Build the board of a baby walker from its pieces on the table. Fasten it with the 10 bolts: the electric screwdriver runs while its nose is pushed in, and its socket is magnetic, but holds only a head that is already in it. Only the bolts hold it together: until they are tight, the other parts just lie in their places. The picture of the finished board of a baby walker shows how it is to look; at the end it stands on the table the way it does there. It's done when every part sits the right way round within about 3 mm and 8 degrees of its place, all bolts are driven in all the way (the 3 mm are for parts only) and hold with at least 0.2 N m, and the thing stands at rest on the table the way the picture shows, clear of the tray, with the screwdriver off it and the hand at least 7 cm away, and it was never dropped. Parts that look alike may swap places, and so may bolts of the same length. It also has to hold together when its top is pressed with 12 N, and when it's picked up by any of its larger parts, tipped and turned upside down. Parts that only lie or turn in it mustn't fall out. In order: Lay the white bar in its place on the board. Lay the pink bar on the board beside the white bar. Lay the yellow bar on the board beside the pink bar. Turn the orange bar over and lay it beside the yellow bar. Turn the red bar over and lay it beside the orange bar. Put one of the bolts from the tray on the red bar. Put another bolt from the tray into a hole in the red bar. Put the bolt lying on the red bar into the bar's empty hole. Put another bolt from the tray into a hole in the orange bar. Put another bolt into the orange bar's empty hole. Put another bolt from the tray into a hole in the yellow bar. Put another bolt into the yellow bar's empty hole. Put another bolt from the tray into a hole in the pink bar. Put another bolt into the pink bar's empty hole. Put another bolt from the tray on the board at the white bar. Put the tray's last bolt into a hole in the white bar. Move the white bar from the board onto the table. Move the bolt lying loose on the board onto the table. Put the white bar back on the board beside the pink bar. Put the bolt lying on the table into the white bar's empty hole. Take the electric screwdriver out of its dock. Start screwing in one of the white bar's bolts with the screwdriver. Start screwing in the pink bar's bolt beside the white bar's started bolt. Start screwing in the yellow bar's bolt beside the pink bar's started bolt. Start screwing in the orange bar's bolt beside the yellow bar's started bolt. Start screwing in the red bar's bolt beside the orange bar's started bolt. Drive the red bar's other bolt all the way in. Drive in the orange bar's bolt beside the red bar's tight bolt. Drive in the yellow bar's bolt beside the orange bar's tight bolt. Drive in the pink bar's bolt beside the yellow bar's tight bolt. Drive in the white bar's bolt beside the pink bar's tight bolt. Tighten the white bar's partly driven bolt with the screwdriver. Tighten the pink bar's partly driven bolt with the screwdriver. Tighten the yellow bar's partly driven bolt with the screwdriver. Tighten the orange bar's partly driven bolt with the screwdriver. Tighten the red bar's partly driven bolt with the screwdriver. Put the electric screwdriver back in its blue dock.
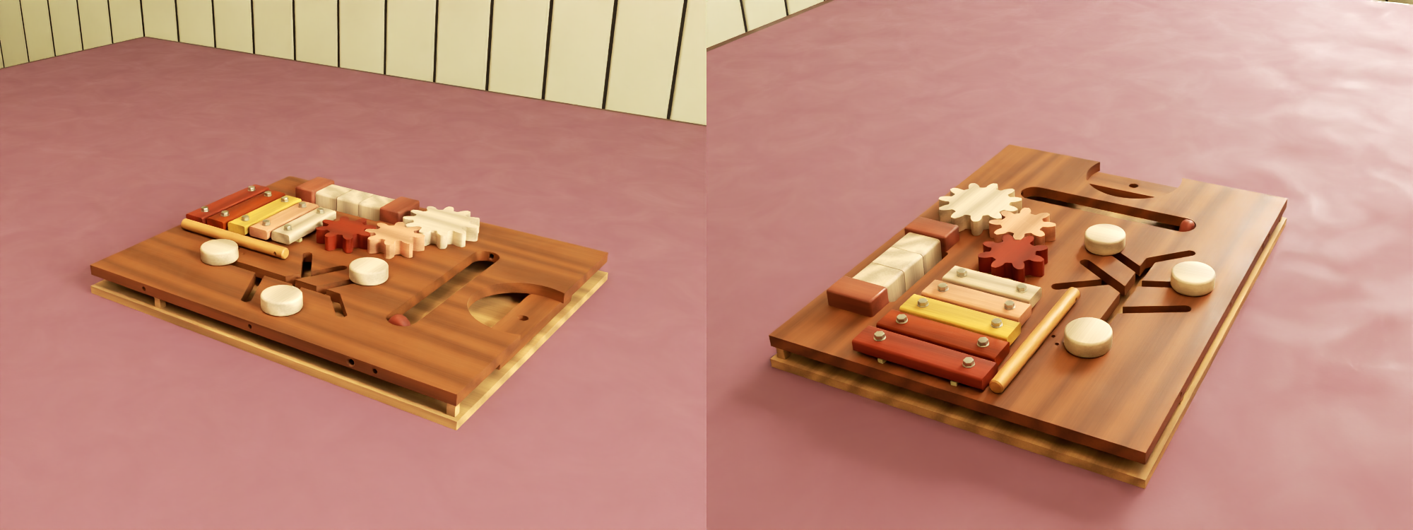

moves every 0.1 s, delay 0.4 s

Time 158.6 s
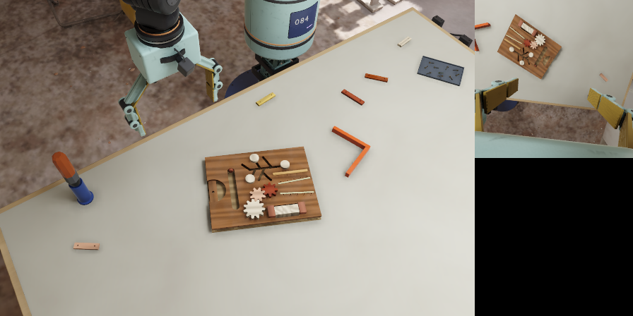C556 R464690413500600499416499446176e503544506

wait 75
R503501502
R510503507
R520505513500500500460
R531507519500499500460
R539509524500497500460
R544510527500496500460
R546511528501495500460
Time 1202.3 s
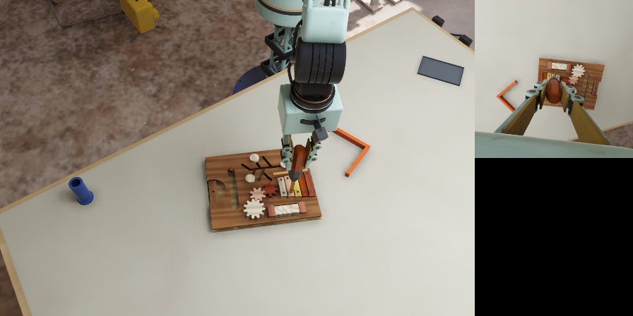C556 R537722402498600500401499490033e543544473

R500503500
hold
hold
hold
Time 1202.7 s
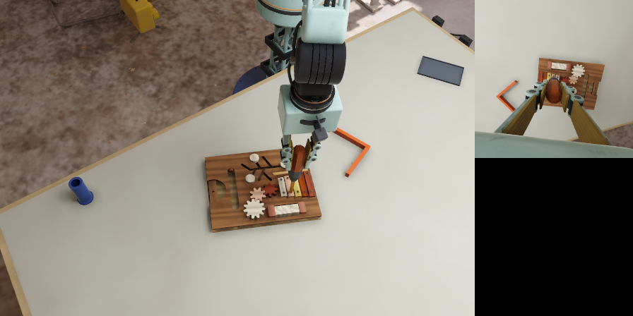C556 R536722402498600501401499490033e543544473

hold
R500503500
hold
hold
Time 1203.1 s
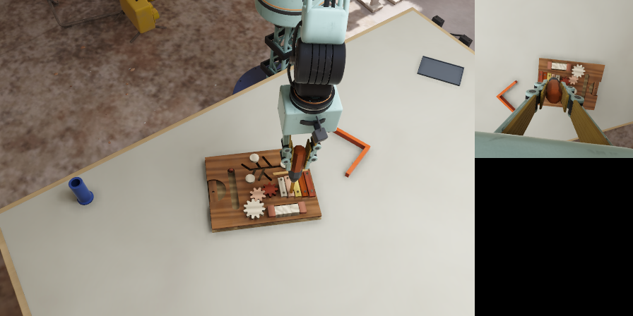C556 R537722402499600501401499490033e543544472

R500503500
hold
hold
R500503501
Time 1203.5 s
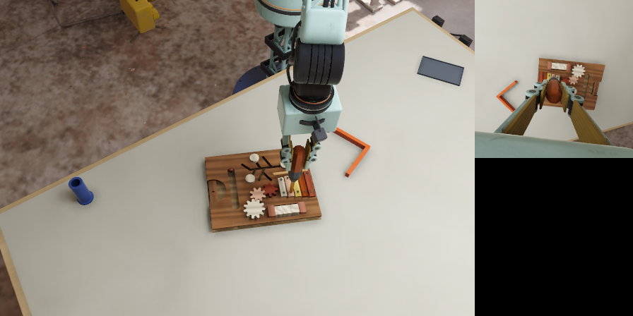C556 R536723402499600500400499490033e543544472

hold
hold
R500504500
R500504500
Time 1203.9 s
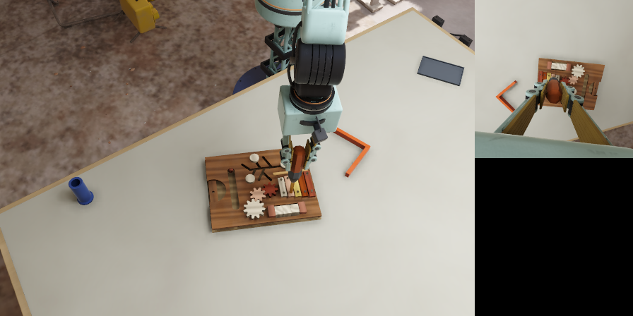C556 R536723402498600500401498490033e543544472

hold
hold
R501504501
R500503501
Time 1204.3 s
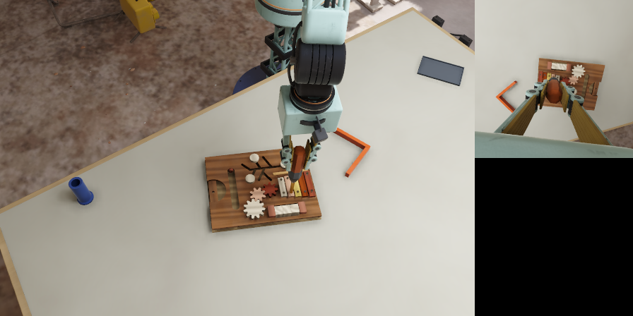C556 R537723402499600500401499490033e543544472

hold
hold
hold
hold
